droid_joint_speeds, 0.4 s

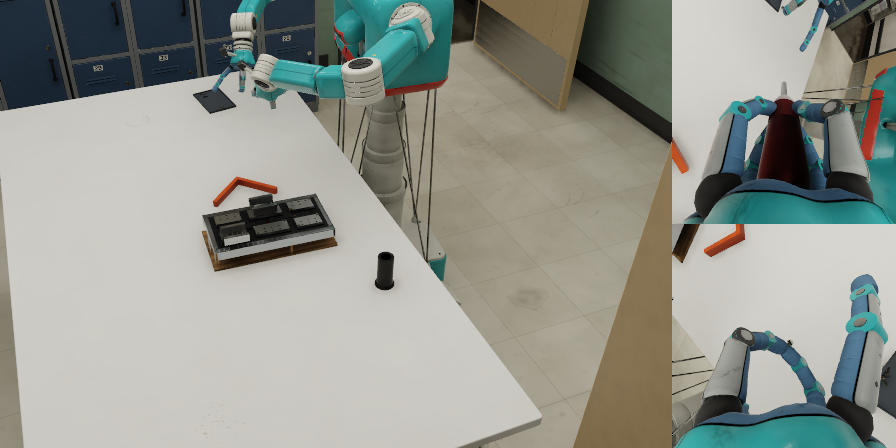R joints 52 51 -62 110 -106 49 -19, 445 -92 127, 19 60 -78, -5 -78 -62, 0, tips 0 -5 111, 84 0 118, 0 5 111, -84 0 117. L joints 70 68 -74 110 -50 52 -57, 399 143 233, -17 -71 -68, 0 -69 72, 26, tips 0 21 122, 20 0 122, 0 -19 122, -19 0 122. Torso joints 462. Base. Camera 754 2011 1233, -22 -76 -61, -96 28 1

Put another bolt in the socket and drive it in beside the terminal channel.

[-0.03, -0.05, -0.06, 0.10, -0.17, -0.22, -0.49, 1.00, 0.000, 0.000, 0.000, 0.000, 0.000, 0.000, 0.000, 0.000, 0.000, 0.000, 0.000, 0.000, 0.00, 0.00, 0.00, 0.00, 0.00, 0.00, 0.00, 0.91, 0.000, 0.000, 0.000, 0.000, 0.000, 0.000, 0.000, 0.000, 0.000, 0.000, 0.000, 0.000, 0.000, 0.000, 0.000, 0.000]
